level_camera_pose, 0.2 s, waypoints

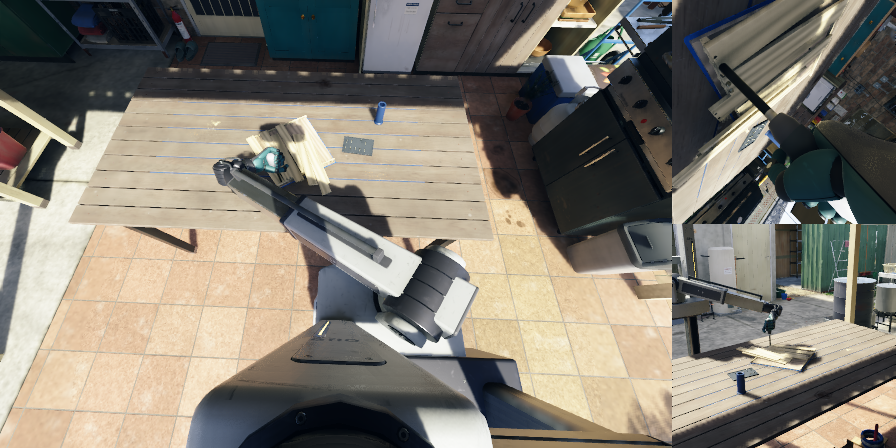R -182 731 532, 99 14 -9, 5 25 97, 0, tips 36 65 102, 19 31 73, 6 28 74, -8 26 69, -21 27 68. Base. Camera 884, 0 93 36, 100 0 0
R455683383599514491505525597000t500500500i500500500m500500500r500500500l500500500 B500500500

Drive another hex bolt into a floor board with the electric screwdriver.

R454683384599509491506526596000t498503498i500499495r499503485l504502486
